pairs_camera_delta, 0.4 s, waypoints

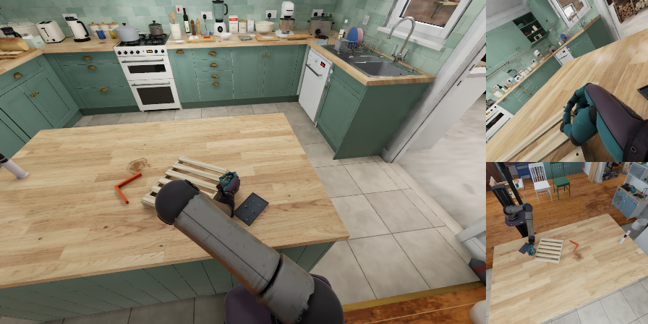R -90 63 938, -52 -41 75, 84 -40 36, 0, tips 18 38 106, 19 53 107, 7 44 69, -10 41 62, -22 39 56. Base. Camera 767, 0 -71 -71

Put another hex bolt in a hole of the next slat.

position x=-10 y=+4 z=-1 rotation rx=+6.0 ry=+1.9 rz=+7.0 grip=+1 thumb thumb_x=+0 thumb_y=+0 thumb_z=-1 index index_x=+0 index_y=-1 index_z=-1 middle middle_x=+0 middle_y=+0 middle_z=+0 ring ring_x=+0 ring_y=+0 ring_z=+0 little little_x=+0 little_y=+0 little_z=+0
